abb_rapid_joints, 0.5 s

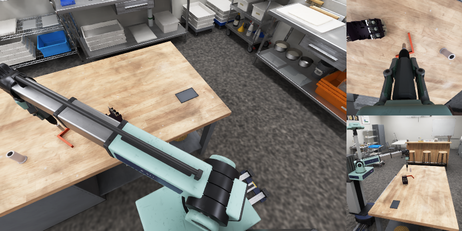R joints -37 97 172 172 0 -97 19, 685 480 279, 0 -1 -100, -31 95 -1, 29. Torso joints 680. Base. Camera 20 138 899, 52 -25 -82, -44 -90 0
MoveAbsJ [-37.3,96.9,172.2,172.4,0.0,-97.3,19.2], vmax, fine, tool0;
g_MoveTo 28.7;
Set_torso [680.0];
Set_base [0.0,0.0,0.0];

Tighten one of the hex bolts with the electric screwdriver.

MoveAbsJ [-30.5,97.9,141.7,141.9,-0.5,-98.7,9.5], vmax, fine, tool0;
g_MoveTo 0.2;
Set_base [0.0,-0.3,0.0];
